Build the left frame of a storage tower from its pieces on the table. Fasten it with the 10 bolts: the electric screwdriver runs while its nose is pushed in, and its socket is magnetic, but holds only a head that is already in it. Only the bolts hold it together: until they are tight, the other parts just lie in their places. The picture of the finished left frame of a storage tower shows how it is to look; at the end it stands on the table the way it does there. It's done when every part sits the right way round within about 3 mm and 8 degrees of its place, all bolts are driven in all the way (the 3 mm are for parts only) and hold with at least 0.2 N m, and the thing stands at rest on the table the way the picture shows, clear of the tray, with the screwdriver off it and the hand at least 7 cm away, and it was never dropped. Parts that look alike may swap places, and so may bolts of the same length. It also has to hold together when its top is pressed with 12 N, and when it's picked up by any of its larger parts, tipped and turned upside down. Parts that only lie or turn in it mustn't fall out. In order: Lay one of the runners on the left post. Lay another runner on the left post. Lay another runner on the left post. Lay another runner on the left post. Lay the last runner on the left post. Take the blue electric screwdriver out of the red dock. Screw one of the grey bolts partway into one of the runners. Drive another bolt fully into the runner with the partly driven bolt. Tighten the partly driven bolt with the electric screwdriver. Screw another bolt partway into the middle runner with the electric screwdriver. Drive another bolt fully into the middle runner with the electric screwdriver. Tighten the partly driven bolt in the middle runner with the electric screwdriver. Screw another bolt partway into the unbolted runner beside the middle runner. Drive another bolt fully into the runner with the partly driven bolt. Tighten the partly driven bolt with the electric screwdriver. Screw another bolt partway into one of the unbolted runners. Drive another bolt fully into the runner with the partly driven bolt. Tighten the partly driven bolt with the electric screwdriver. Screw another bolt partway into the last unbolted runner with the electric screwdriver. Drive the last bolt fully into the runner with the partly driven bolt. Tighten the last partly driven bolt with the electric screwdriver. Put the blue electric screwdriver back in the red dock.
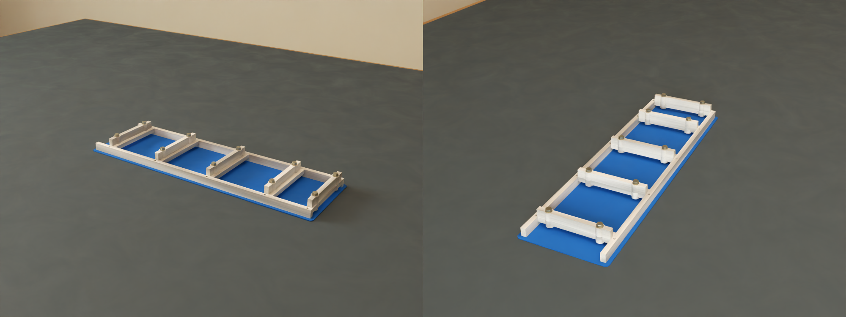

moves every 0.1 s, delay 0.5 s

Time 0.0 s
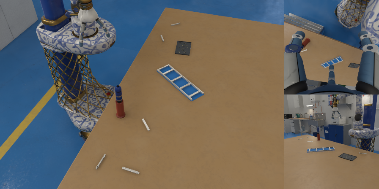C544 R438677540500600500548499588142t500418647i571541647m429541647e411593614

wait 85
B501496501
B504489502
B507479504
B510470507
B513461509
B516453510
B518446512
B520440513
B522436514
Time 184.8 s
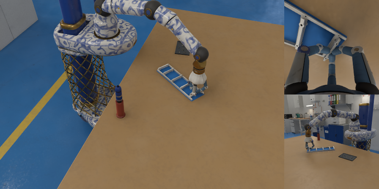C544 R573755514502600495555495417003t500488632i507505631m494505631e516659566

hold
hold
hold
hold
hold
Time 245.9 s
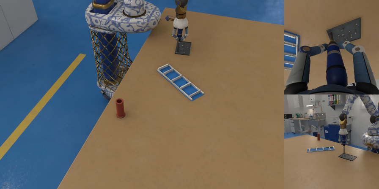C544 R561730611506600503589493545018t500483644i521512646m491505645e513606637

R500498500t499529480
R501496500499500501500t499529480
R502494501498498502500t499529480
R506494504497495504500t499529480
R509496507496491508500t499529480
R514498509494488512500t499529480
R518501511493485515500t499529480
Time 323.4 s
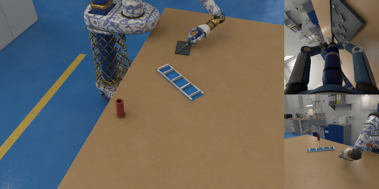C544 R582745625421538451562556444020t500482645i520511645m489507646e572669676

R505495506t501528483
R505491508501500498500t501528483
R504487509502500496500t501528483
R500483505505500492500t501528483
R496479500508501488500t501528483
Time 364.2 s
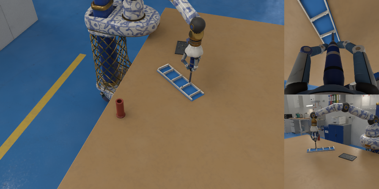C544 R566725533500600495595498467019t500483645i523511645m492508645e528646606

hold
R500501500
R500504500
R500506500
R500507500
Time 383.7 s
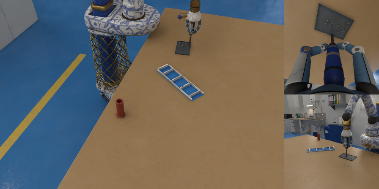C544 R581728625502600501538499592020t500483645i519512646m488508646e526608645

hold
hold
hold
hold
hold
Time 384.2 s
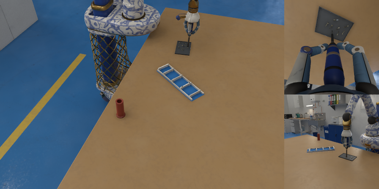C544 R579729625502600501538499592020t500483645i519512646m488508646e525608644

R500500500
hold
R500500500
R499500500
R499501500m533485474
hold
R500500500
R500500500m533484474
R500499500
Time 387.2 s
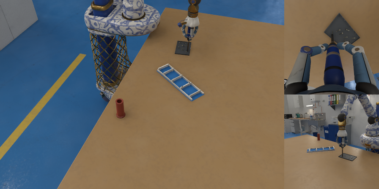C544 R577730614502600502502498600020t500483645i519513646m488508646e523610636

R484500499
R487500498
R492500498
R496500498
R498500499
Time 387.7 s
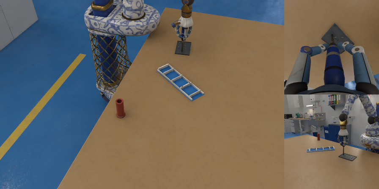C544 R567730614502600502501498600020t500483645i519513646m488508646e517607638

hold
hold
hold
Re497501496
R500499500t500527483m533484475
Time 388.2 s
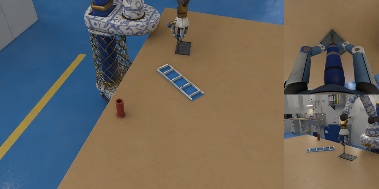C544 R561730613502600502501498600020t500483645i519513646m488509646e514606638

R500498500
R501497500
R503495502498500502500
R506495504496499506500
R513496508494499511500
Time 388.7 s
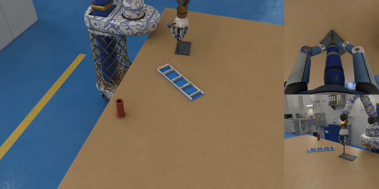C544 R561730613502600502501498600020t500483645i519513646m488508646e514606638

R518499511491500515500
R523503515488499519500
R525507517485499521500m533484474
R525511517484499523500
R524513517484499523500
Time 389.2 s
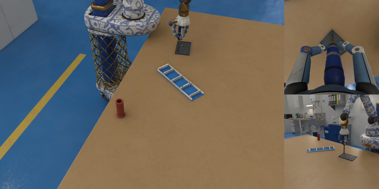C544 R563729614496600498500502600020t500483645i519513646m488509646e515606639

R523516517485499523500
R522519516485499523500
R520521513485499523500i464477470
R517522511486499522500
R513521509488499519500
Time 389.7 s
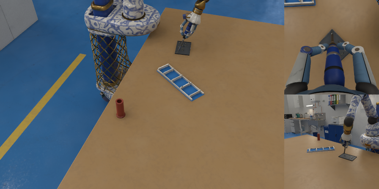C544 R573731620465591480495520598020t500483645i519513646m488509646e538616645

R509519507490499515500
R506515505493499510500
R503511503496499506500
R501506501
R500503500
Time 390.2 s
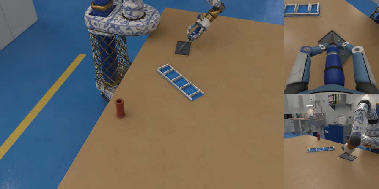C544 R584741627430558458480540589020t500483645i519513646m488509646e565646655

hold
hold
hold
hold
hold
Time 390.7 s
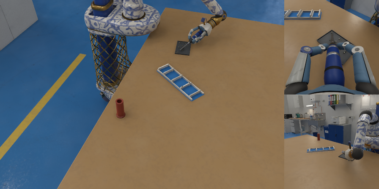C544 R586746629423544453473544586020t500483645i519513646m488509646e572666661

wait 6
R500500500
R499501500
hold
R500500500
hold
hold
hold
hold
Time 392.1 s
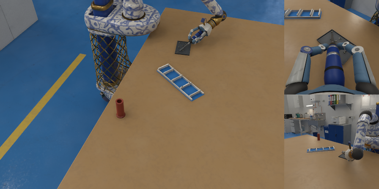C544 R586747629424544453473544586020t500483645i519513646m488509646e572666661

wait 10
B499499500
B498496500
B497494500
Ri464476469 B497493500
B497495500
hold
R500499500 B498498500
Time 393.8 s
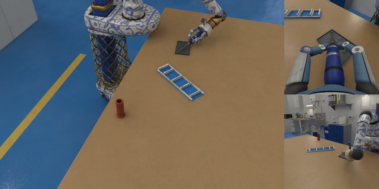C544 R586747629423544453473544586020t500483645i519513646m488509646e572667661

B498497500
hold
hold
hold
hold
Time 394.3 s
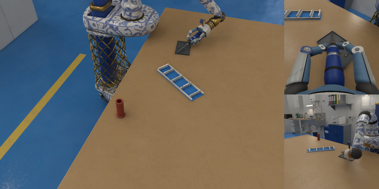C544 R584747627424544453473544586020t500483645i519513646m488509646e570667659

hold
hold
hold
hold
hold
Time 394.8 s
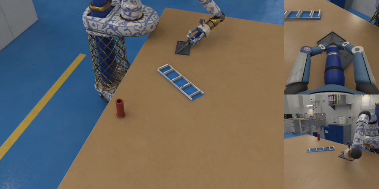C544 R583747626424544453473544586020t500483645i519513646m488509646e569666658

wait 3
R501499498500502500500
R502499495500505500500
R502500493500507500500
R502500493500508500500
R501500495496508497500
R500499497490508494500i465476470
R499499498485508492500
R499499499484508492500
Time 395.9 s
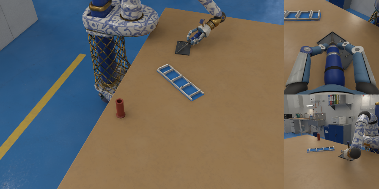C544 R583747625422544456476544587020t500483645i519513646m488509646e569668657

R499499499484508492500t500526484
R499499499485508492500i464477470
R499499499485508492500
R499499500485508492500
R499499500484508492500
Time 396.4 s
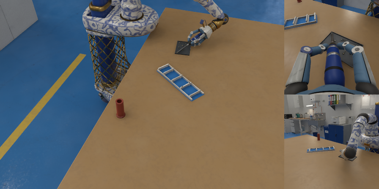C544 R584747623419545462492556583020t500483645i519513646m488509646e569671655

R499499500484508492500i464476469m532483474
R499499499485508492500
R499499499485508492500i464477470
R499499500485508492500
R499499500485508492500
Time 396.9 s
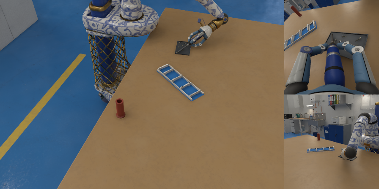C544 R584747623420545461511576564020t500483645i519513646m488509646e569670658

R499499499485508492500i464476469
R499499499485508491500
R499499500485508491500
R499498500485508492500
R499498500485509492500
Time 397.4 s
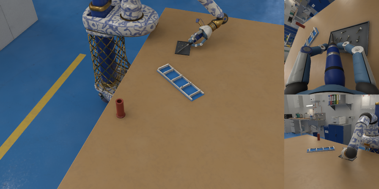C544 R584746623420544459530588537020t500483645i519513646m488509646e570670661

R499498500485509492500
R498499501484508492500
R498499501484508492500
R499498500485508492500
R500498499485508492500
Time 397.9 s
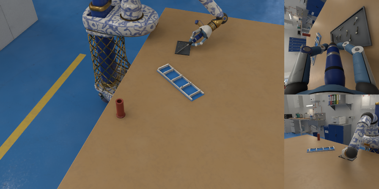C544 R583746623420544458546589506020t500483645i519513646m488509646e570670663

R499499500485508492500
R499499500485508491500
R499499500485508491500
R499499500485508492500
R499499500489505494500
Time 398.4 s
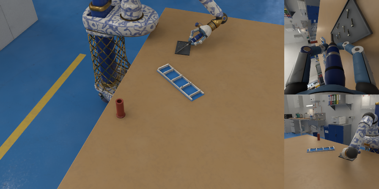C544 R583746624420543458555580477020t500483645i519513646m488509646e570670666

R499499500495502497500
hold
R499499499
hold
Rm532483475
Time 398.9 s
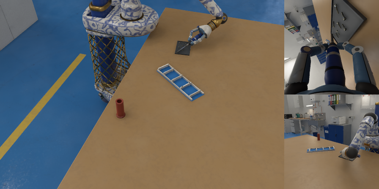C544 R583745624419542458559559445020t500483645i519512646m488509646e570671668

R499499500
Ri464477469
hold
hold
R500499500
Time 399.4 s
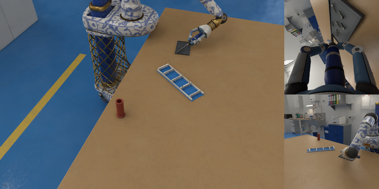C544 R582745624420542457559555442020t500483645i519512646m488509646e570670669

R501499500
R502499501
R503498502
R505497505
R506495507
R506492509501500498500
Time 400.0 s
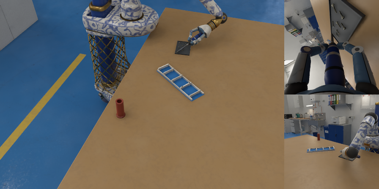C544 R582745624420542458559555442020t500483645i519512646m488509646e570670669

R504489510502500496500
R500485507504500492500
R496480503507500488500m532482475
R491476497510500482500
R486473493512501478500
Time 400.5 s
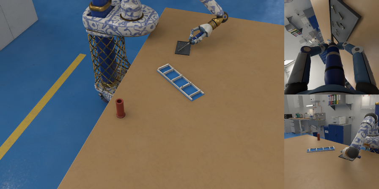C544 R584744626420542457559555442020t500483645i519512646m488509646e570671670

R482473490513501476500
R480474490513500476500
R479477489513500476500
R477479488513501476500
R476482488513501476500
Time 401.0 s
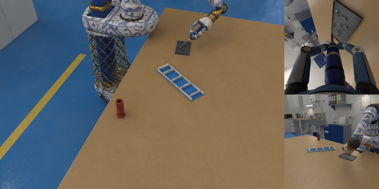C544 R584737628427555461567551446020t500483645i519512646m488509646e566651671

R476485488513501477500
R478488489512500479500
R480491489510500481500
R485495491507500486500
R491498494505500492500
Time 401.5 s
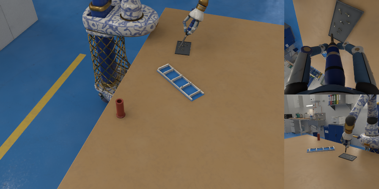C544 R574725623462590479585525454020t500483645i519512646m488508646e542616663

R496499497503500496500
Rm532482474
hold
hold
hold
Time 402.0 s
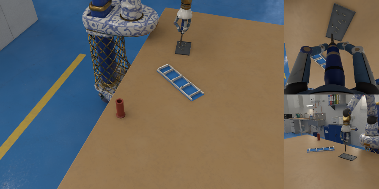C544 R564721619496600495590501456020t500483645i519512646m488508646e518602655

hold
hold
hold
hold
hold
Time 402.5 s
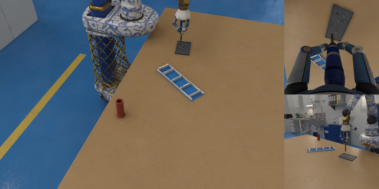C544 R563721618502600498590498456020t500483645i519512646m488508646e516602654

hold
hold
hold
hold
hold
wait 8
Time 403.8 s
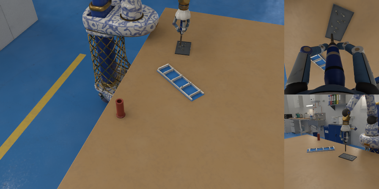C544 R563721618502600498590498456020t500483645i519512646m488508646e516602654

hold
hold
hold
hold
hold
hold
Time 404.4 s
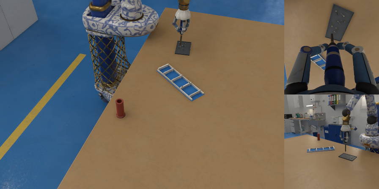C544 R563721618502600498590498456020t500483645i519512646m488508646e516602654

hold
R500499498
R499497494
R498495486
R496493475500499500500
R494494464500497500500
R494496455500495500500
R494497450500494500500
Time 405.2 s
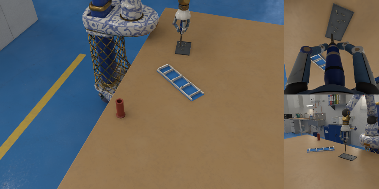C544 R563721617501600498590498456020t500483645i519512646m488508646e516602654

R493497448500493500500
R493498449499493500500
R494499449499493499500
R495499449499492499500
R494499448499492500500
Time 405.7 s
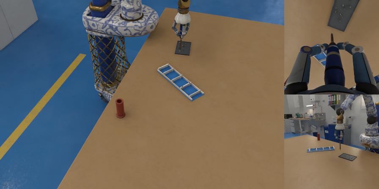C544 R561718603502600499592498460020t500483645i519512646m488508646e517603648

R494499450499493500500
R495499454499493499500
R495501460499494499500
R496503468499496500500
R497505477499498500500
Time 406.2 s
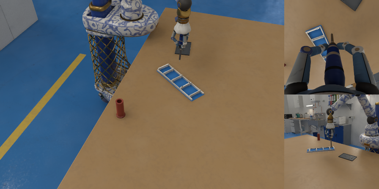C544 R557718576502600499596498472020t500483645i519512646m488508646e520610634

R498505487
R498504493
R499503497
R500502498
hold
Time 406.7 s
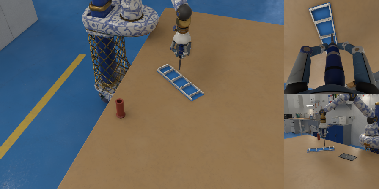C544 R553719552502600499599497484020t500483645i519512646m488508646e520620620

hold
hold
hold
hold
hold
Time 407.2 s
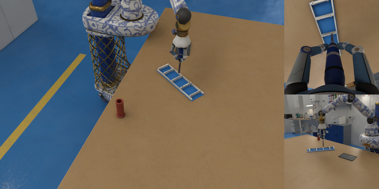C544 R553721549503600499599497484020t500483645i519512646m488508646e521623616

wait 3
Rt500526485
Ri464476469
Ri464476468
Rt500526484
hold
